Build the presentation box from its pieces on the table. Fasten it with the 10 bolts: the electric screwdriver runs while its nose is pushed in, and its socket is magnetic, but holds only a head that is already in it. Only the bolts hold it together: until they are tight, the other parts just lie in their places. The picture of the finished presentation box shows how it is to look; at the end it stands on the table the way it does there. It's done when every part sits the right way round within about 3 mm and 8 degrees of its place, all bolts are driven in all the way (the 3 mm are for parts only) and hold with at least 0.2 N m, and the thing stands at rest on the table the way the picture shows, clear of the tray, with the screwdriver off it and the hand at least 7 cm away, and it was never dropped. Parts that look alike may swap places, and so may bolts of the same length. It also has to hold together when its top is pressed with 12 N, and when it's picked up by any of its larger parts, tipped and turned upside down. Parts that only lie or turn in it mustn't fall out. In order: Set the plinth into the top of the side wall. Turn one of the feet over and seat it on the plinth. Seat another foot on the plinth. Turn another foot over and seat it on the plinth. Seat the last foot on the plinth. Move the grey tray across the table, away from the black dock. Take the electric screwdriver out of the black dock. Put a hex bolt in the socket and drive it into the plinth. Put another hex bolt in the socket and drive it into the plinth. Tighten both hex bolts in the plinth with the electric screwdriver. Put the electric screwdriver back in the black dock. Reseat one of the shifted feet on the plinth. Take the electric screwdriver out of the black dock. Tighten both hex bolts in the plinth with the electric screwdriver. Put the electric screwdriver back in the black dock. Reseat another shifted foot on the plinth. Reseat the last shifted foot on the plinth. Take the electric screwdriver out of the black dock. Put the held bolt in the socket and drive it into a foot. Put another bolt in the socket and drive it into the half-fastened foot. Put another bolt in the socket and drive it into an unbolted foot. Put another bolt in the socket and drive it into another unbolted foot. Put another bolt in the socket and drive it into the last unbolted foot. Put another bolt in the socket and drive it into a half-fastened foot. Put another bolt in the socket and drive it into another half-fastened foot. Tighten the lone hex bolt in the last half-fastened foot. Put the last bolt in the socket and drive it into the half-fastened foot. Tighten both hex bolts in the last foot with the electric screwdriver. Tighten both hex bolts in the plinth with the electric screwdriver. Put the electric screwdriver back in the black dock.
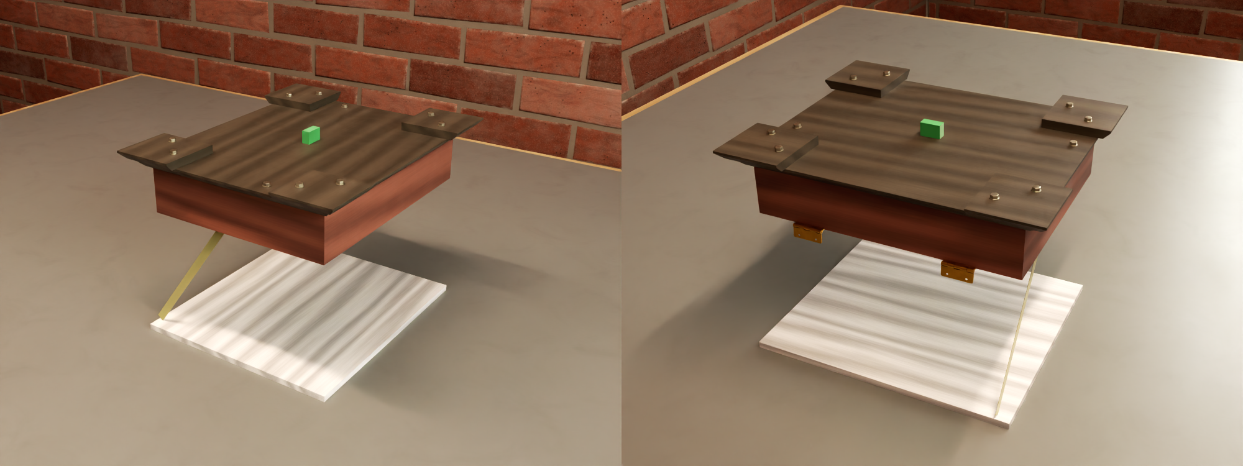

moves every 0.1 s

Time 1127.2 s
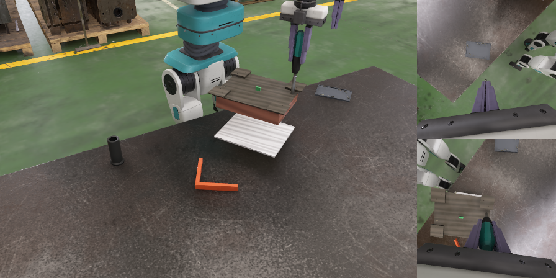C537 R571627521500600500587499450027e497568536 L635640637500600501401500515002e621593707

R500501501500504501500
R499501501501522501500
R499500501501541500500
R499500501501550500500e500495501
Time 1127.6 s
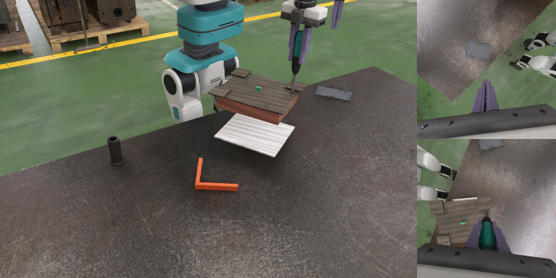C537 R571627521500600500566499425027e497567536 L635640637500600501401500515002e621593707

R499500501501552501500
R499500502500552501500
R499500501500552500500
R499500501501552500500
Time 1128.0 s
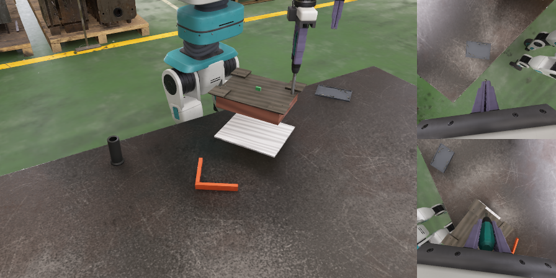C537 R570627522500600500492500400027e497565536 L635640637500600501401500515002e621593707

R499500500501552500500
R500500501500552501500
R500500501500552501500
R500500501500552501500e502493504
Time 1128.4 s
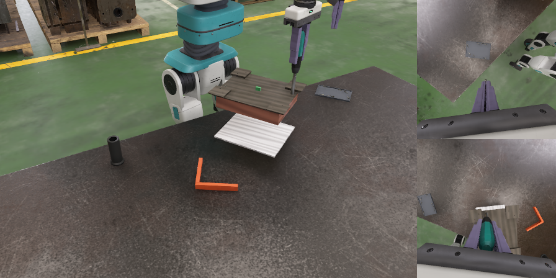C537 R570627522501600500423501436027e497564536 L635640637500600501401500515002e621593707

R500500501500552501500
R500500501500552501500
R500500500500552501500
R500500500501552501500
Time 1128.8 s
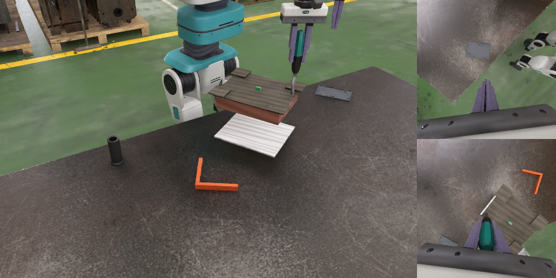C537 R571627523501600500401501510027e497562538 L635640637500600501401500515002e621593707

R499500500500552501500
R499500501500552501500
R499500500501552501500
R500500500501552501500
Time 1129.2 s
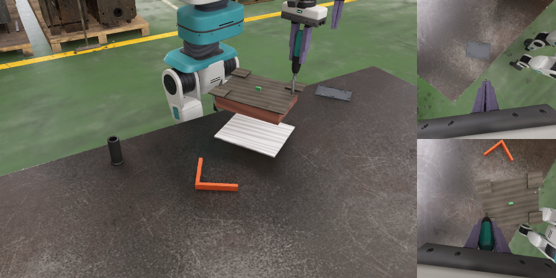C537 R571627523501600500438501578027e497560538 L635640637500600501401500515002e621593707

R500500500501549501500
R499500501500530501500
R499500501500510501500
hold
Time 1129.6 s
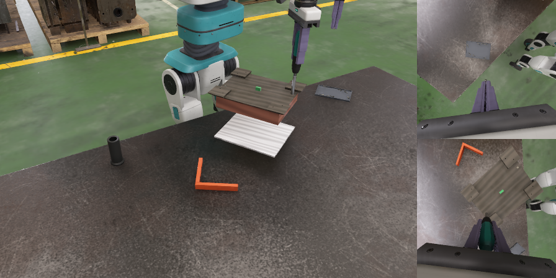C537 R572627523501600499480501598027e497559539 L635640637500600501401500515002e621593707

R499500500501500501500
hold
hold
R499499501
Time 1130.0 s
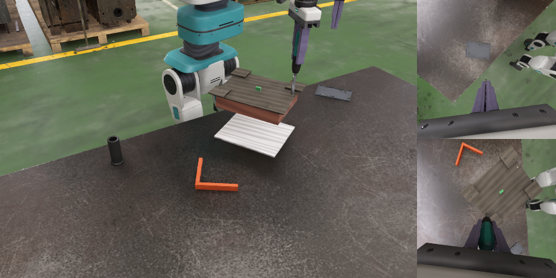C537 R572627522501600499480501598027e497559539 L635640637500600501401500515002e621593707

R499497500
R499495500
R499493500
R498492501500494501500
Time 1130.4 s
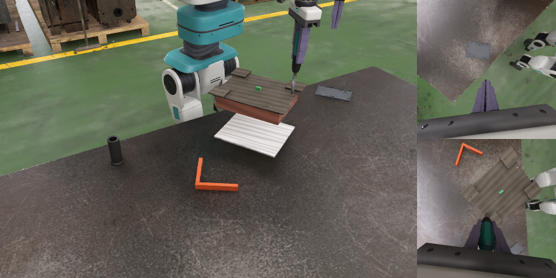C537 R571626522501600500480500598027e498559539 L635640637500600501401500515002e621593707

R500496501500481501500e502497502
R501499500500469500500
R501500500500460500500
R500499499500454500500
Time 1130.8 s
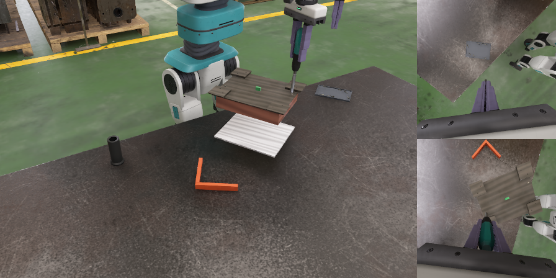C537 R571625523500600500441500581027e498559539 L635640637500600501401500515002e621593707

R499499499500452500500
R499500500500453499500
R500500500500453499500
R501499500500452500500
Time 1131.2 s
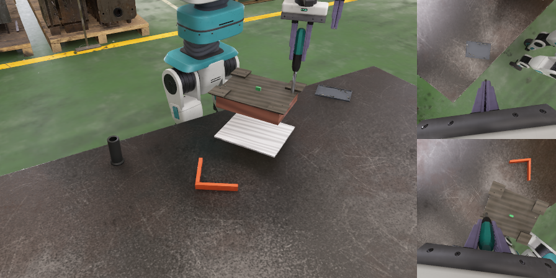C537 R571625522500600500402500521027e498561538 L635640637500600501401500515002e621593707

R501500500499452500500
R500500500499452500500
R499499500500452500500
R499499499500452500500
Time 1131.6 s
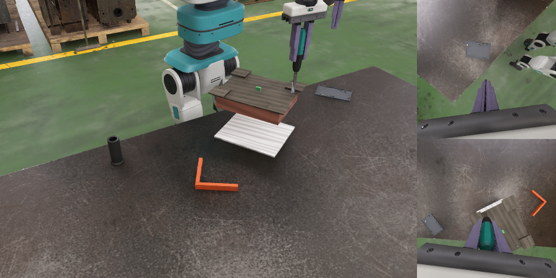C537 R571625522500600500414500449027e498563537 L635640637500600501401500515002e621593707

R500499500500452500500
R500499500500452500500
R500499500500452500500
R500499500500452500500
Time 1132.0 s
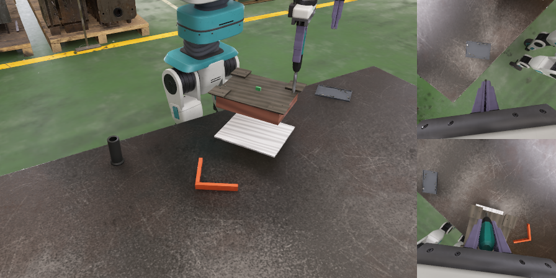C537 R571625521500600500470500404027e498565537 L635640637500600501401500515002e621593707

R500499500500452500500
R500499500500452501500
R500499500500452501500
R501499500500452500500
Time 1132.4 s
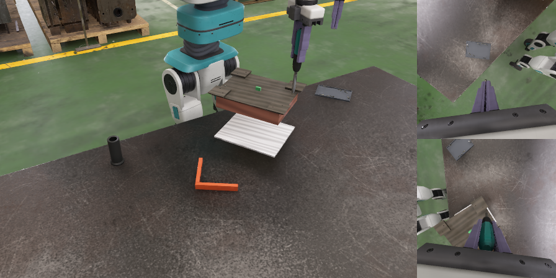C537 R571625521500600500542500409027e498566537 L635640637500600501401500515002e621593707

R500499500500452500500e499500500
R500499500500452500500
R500499500500452500500
R500500500500452500500
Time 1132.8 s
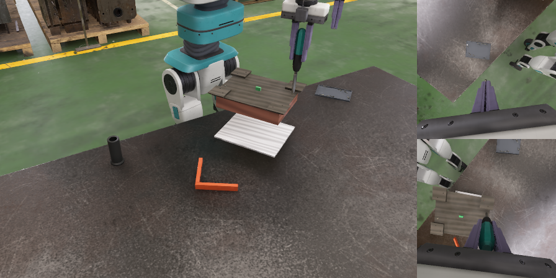C537 R572625521500600500592500462027e498567536 L635640637500600501401500515002e621593707

R499500501500452500500
R499499501500452501500
R500498501500452501500
R501499501500456500500
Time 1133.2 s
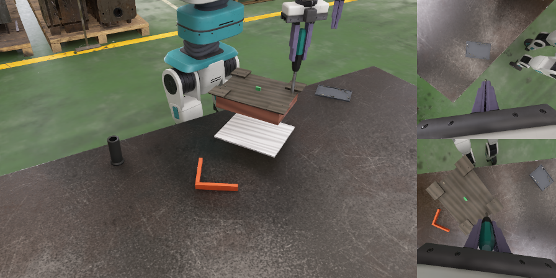C537 R572625522500600500594500534027e498568536 L635640637500600501401500515002e621593707

R501499500500466500500
R500499500500477500500
R500499501500489500500
R500499500500497500500
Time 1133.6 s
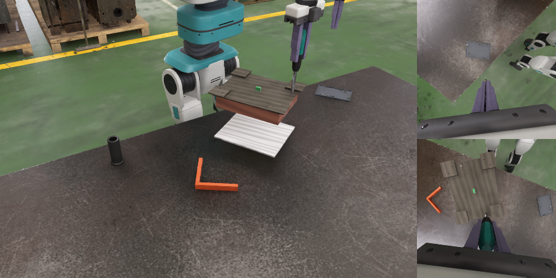C537 R572625522500600500575500566027e498569536 L635640637500600501401500515002e621593707

hold
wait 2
R500500500
hold
R500500500
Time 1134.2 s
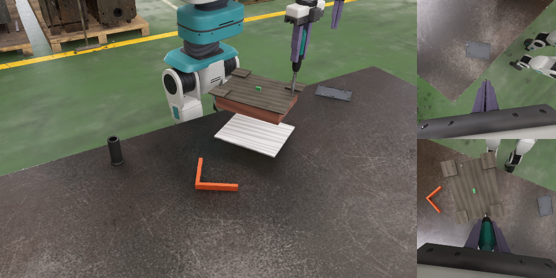C537 R572625522500600500575500566027e499569536 L635640637500600501401500515002e621593707

R500500500
hold
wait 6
R500500500
R501501499
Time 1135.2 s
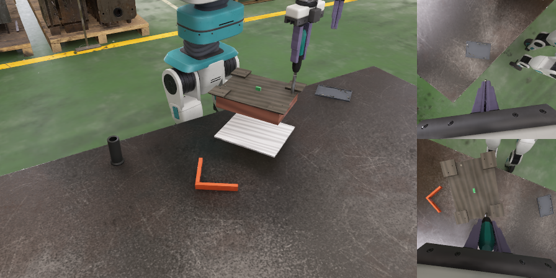C537 R572626522500600500575500566027e499569536 L635640637500600501401500515002e621593707

R502502499500503500500
R501502500500514500500
R501501500500523499500
R500501500500526499500
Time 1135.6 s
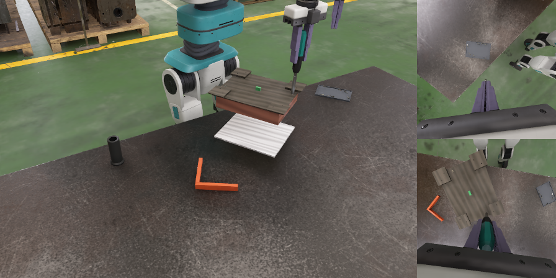C537 R572626521499600500589501546027e499569536 L634640637500600501401500515002e621593707

R500501500500527499500
R499501500500527499500
R499501500500527500500e497496500
R499501499500527500500
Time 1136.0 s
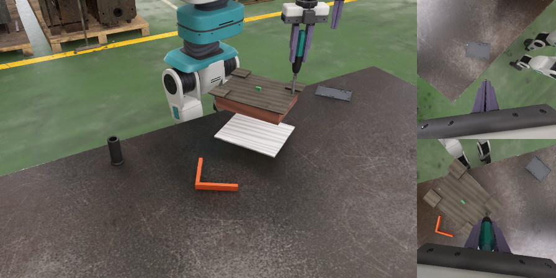C537 R572626521500600499600500505027e498568536 L635640637500600501401500515002e621593707

R500501499500527500500
R500502499500527500500
R500502500500527500500
R501501500500527500500
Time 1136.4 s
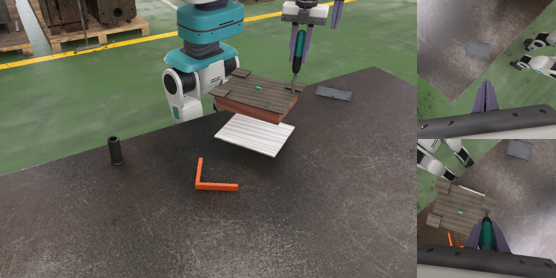C537 R572626521499600500593501464027e499568536 L635640637500600501401500515002e621593707

R501501500500526499500
R500502500500523499500
R500502500500517499500
R501502500500509500500
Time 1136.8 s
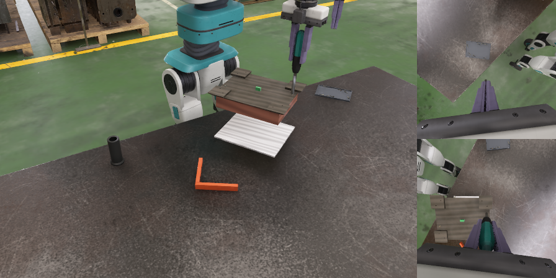C537 R571626521499600500578500438027e498567536 L634640637500600501401500515002e621593707

R501502500
hold
R500502500500499499500
hold
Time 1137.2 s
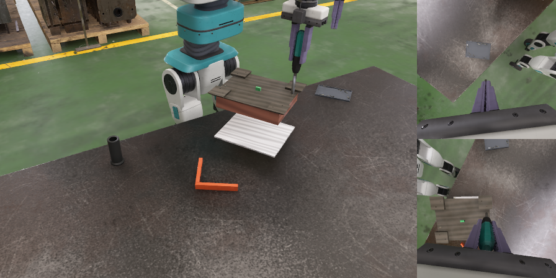C537 R571626521499600500578500437027e498567536 L634640637500600501401500515002e621593707

hold
hold
R501501500
R501499500
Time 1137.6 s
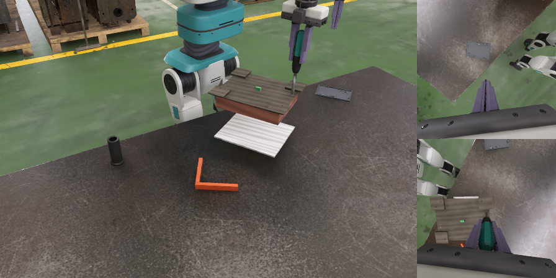C537 R571626521499600500578500437027e498567536 L635640637500600501401500515002e621593707

R501498499
R501497499
hold
R500497500
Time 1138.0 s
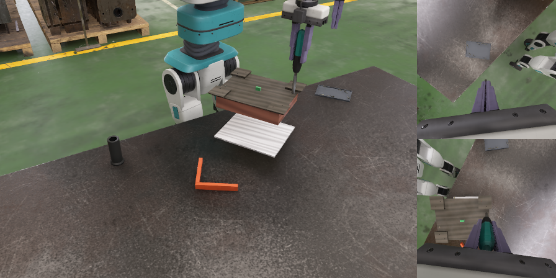C537 R572626521500600500578500437027e498567536 L635640637500600501401500515002e621593707

hold
hold
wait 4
R500501501
R500502502500498500500
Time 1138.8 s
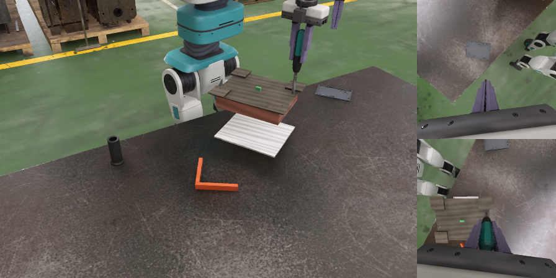C537 R572626521500600500578500438027e498567536 L635640637500600501401500515002e621593707

R500502502500488500500
R500501501500478500500
R500502501500474500500
R500502500501473500500
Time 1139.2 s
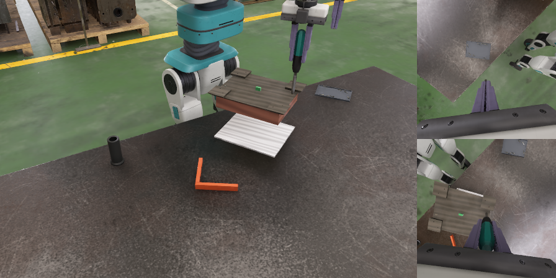C537 R572626522500600499594500466027e498567536 L635640637500600501401500515002e621593707

R500502500501473500500
R500502500500473500500
R501502500500473500500
R501502499500473500500
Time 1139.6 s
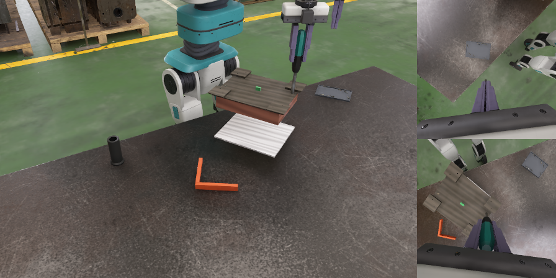C537 R572626522500600500600500507027e498568536 L634640637500600501401500515002e621593707

R501502499500473500500
R501501500500473500500
R501501500500473500500
R500502501500473500500
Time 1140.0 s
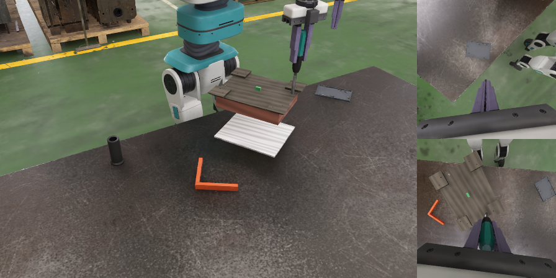C537 R572626522500600500588500547027e499569536 L635640637500600501401500515002e621593707

R500502501500477500500
R500502500500482500500
R500503500501489500500
hold
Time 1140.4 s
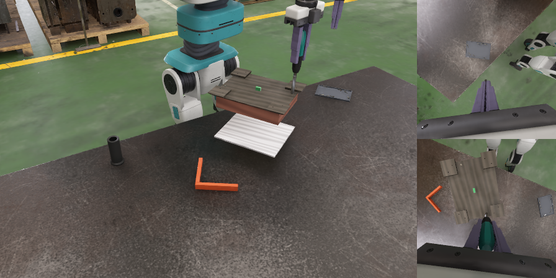C537 R572626522500600500575500566027e498569536 L635640637500600501401500515002e621593707

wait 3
R500501501
R500500501
R500498500
R500497500
R500496500
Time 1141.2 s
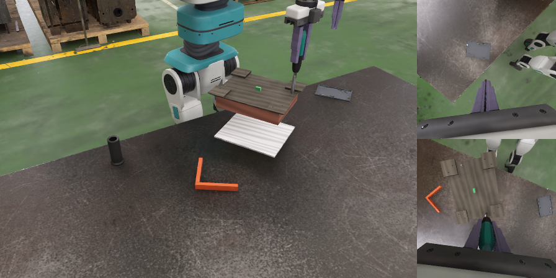C537 R572626522500600500575500566027e499569536 L635640637500600501401500515002e621593707

hold
hold
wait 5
R500500500
R500501499
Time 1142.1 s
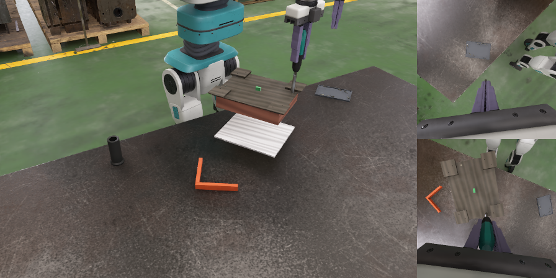C537 R572625522500600500575500566027e499569536 L635640637500600501401500515002e621593707

R500502499500508500500
R500502500500520500500
R499501500500526500500
R499500501500527500500
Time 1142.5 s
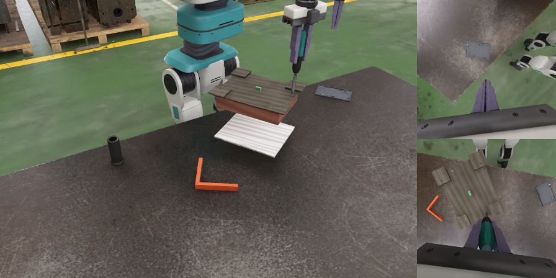C537 R572626521500600500589500545027e498569536 L635640637500600501401500515002e621593707

R499501500500527500500e499496501
R499501500500527500500
R499501500500527500500
R499501500500527501500
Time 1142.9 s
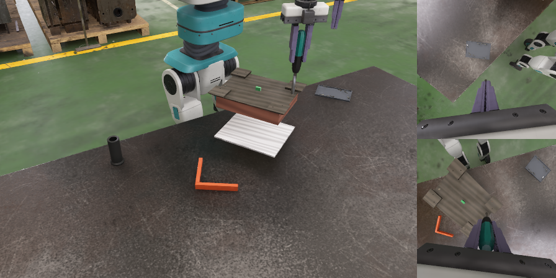C537 R572626521500600499600500505027e498568536 L635640637500600501401500515002e621593707

R499501500500527500500
R499502500500527500500
R499501500501527500500
R499501501501527501500
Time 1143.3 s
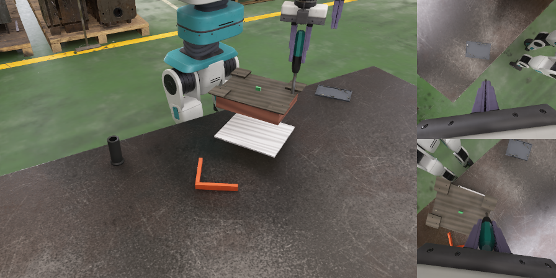C537 R571627521500600500593500464027e497568536 L635640637500600501401500515002e621593707

R500501501500524501500
R499500501500520500500
R499500501500513500500
hold
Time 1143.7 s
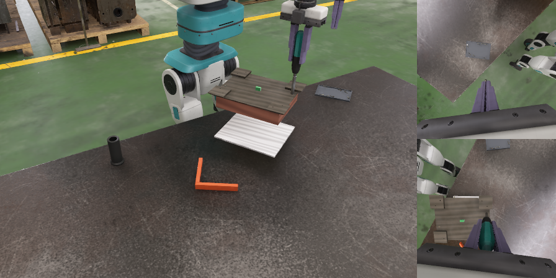C537 R571627521500600499578499438027e497567536 L635640637500600501401500515002e621593707

hold
hold
hold
R499500500501502500500
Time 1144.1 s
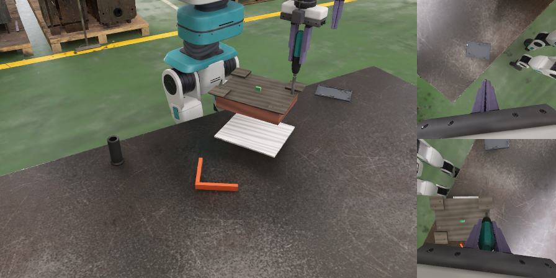C537 R571627521500600499578499438027e497567536 L635640637500600501401500515002e621593707

R499500500501519500500
R499500501501539501500
R499500501500548501500
R499500502500550501500
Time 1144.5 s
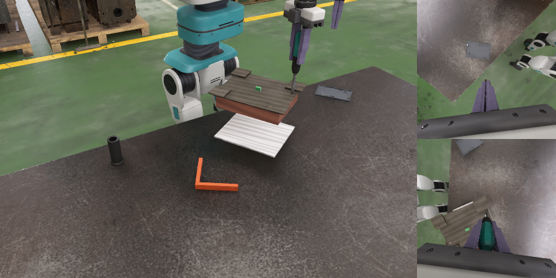C537 R571627521500600500539500408027e497567536 L635640637500600501401500515002e621593707

R500500501500550500500e500494502
R500500501501550500500
R500500501500550500500
R500499501500550500500
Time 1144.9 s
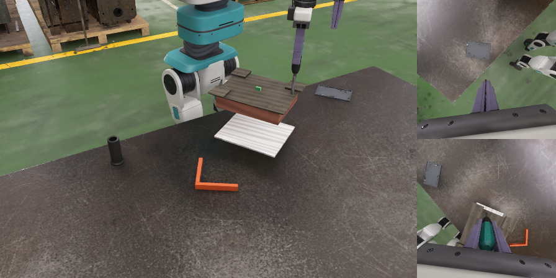C537 R570627522500600500464500407027e497565536 L635640637500600501401500515002e621593707

R501499501500550500500
R501499500500550500500
R501499500500550500500
R501499500500550500500
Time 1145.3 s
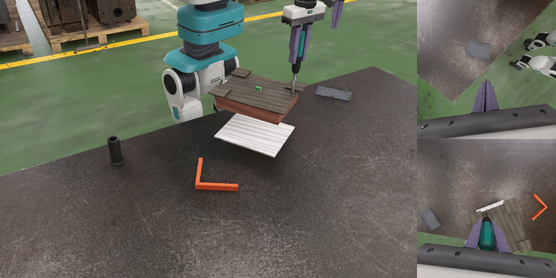C537 R571627522500600500409500458027e497564537 L635640637500600501401500515002e621593707

R501500500500550500500
R501500500500550500500
R501500500500550500500e501493503
R501500500500550500500
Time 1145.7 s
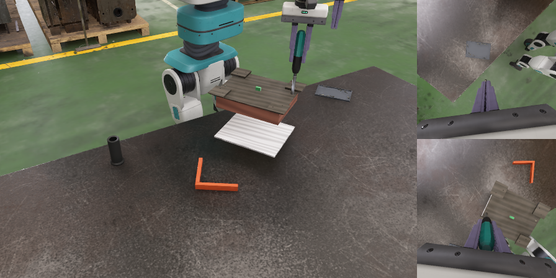C537 R571627523500600500405500532027e498562538 L635640637500600501401500515002e621593707

R500500500500550500500
R500500500500550500500
R500500500500550500500
R499500499500547501500
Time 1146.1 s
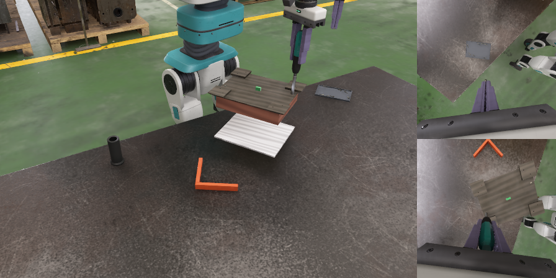C537 R572627522501600500454501589027e498559539 L635640637500600501401500515002e621593707

R499500499500530501500
R499500500500511501500
hold
hold
hold
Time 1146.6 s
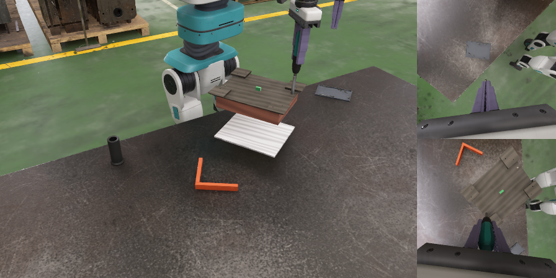C537 R572627522501600500480501598027e498559539 L635640637500600501401500515002e621593707

hold
hold
hold
hold
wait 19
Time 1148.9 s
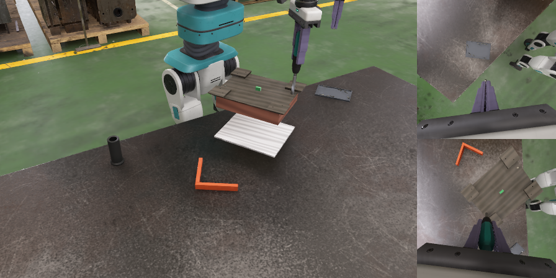C537 R572627522501600500480501598027e498559539 L635640637500600501401500515002e621593707

hold
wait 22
R499498500
R499496500
R499494500
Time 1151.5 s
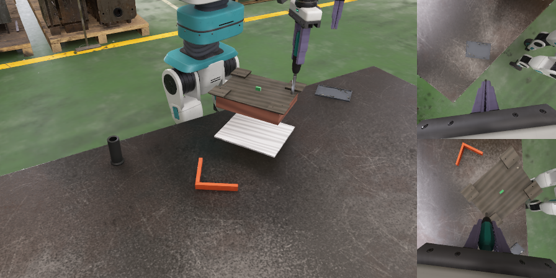C537 R572626522501600500480500598027e498559539 L635640637500600501401500515002e621593707

R499493500500495501500
R500495500500483500500
R501498499500470499500
R500499499500460500500
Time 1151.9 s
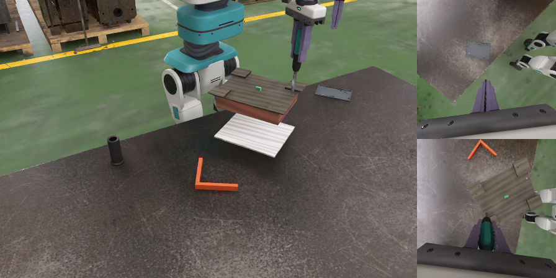C537 R571625522500600500449500586027e498559539 L635640637500600501401500515002e621593707

R499500500500454500500
R500500501500452500500
R500499500500452499500
R501499500500452499500
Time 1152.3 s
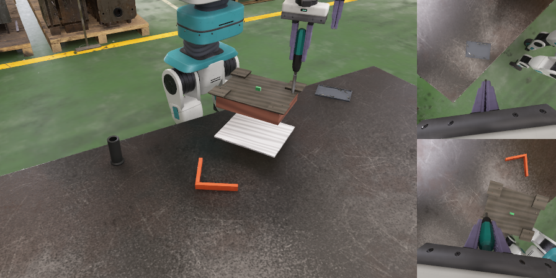C537 R571625522501600500404500530027e498561538 L635640637500600501401500515002e621593707

R500500500500452500500
R500499500500452500500
R501499500500452500500
R500499500500453500500
